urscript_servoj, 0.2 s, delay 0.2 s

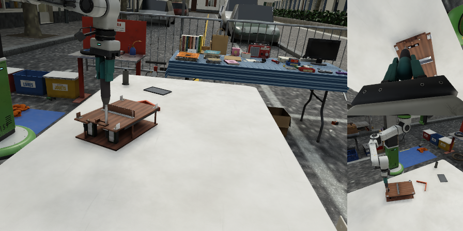R joints 85 82 -95 72 -99 84 106, 717 -414 1021, -2 -3 -100, -88 48 0, 32. Torso joints 547. Base. Camera 1051 -1331 1266, -9 93 -36, 99 13 7
servoj([1.4906, 1.4244, -1.6498, 1.2561, -1.7195, 1.4623, 1.8580])
rq_move(167)
set_torso([0.547])
set_base([0.000, 0.000, 0.0000])

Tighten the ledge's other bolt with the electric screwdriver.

servoj([1.4942, 1.4302, -1.6474, 1.2662, -1.7160, 1.4666, 1.8632])
rq_move(255)
set_base([0.000, 0.000, 0.0001])
